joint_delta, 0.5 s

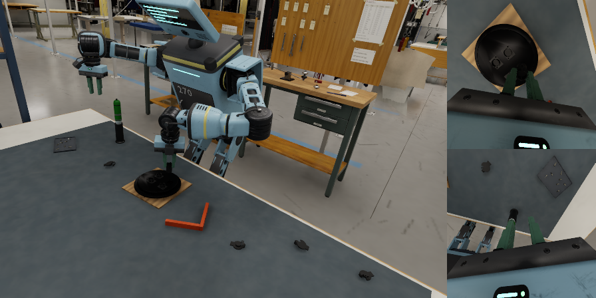R joints 121 59 -81 114 99 -101 26, 448 -289 1043, 0 0 -100, 51 -86 0, 29. L joints 100 49 -86 111 86 -83 -74, 447 204 873, -8 -11 -99, -70 71 -3, 21. Torso joints 425. Base. Camera 1101 917 1466, -72 -51 -47, -61 78 10

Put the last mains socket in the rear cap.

R500500500500500500500500 L467511492471477528486479
